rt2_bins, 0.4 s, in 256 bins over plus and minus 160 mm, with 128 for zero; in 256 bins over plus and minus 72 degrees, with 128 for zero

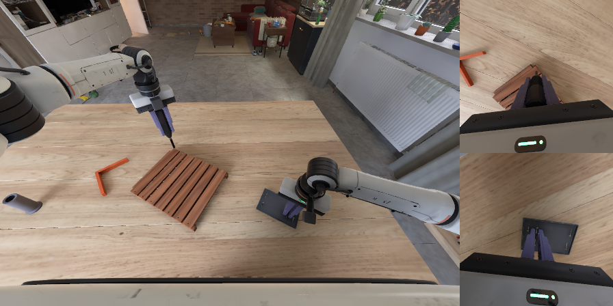R 337 -211 20, 0 0 -100, 49 87 0, 8. L 623 257 159, -1 -1 -100, 57 -82 0, 29. Base. Head 0 50. Camera 147 0 580, 64 0 -77, 0 -100 0

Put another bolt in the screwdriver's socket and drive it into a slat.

0 127 128 124 128 128 128 237 128 128 125 128 128 128 255 128 128 128 128 128
